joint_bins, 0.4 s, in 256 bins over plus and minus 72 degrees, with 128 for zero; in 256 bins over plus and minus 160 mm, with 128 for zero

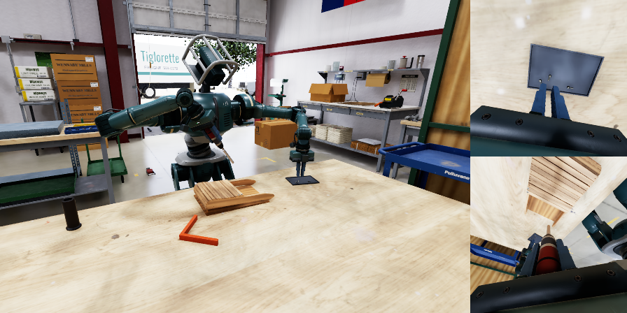R joints 88 56 -66 124 -66 76 -56, 357 -100 275, 0 58 -81, -82 -47 -33, 30. L joints 72 74 -85 112 -100 81 -161, 394 349 51, 0 0 -100, 34 94 0, 11. Torso joints 328. Base. Camera 1267 -503 512, -84 46 -30, 48 88 1

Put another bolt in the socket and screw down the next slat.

128 128 128 128 128 128 128 0 126 127 127 126 127 125 127 26 128 128 128 128
